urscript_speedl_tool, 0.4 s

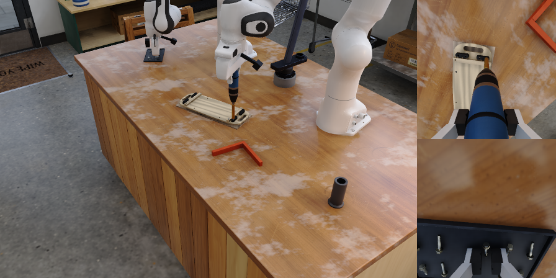R -285 902 1926, -2 100 0, 9 0 -100, 10. L 78 705 1302, 2 100 -1, -46 0 -89, 37. Camera 917, -1 60 80, 100 2 0

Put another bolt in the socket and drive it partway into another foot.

speedl(in_tool([0.000, 0.000, 0.000, 0.00, 0.00, 0.00]), a=5) # right
rq_move(224) # right
speedl(in_tool([0.000, 0.000, 0.000, 0.00, 0.00, 0.00]), a=5) # left
rq_move(255) # left
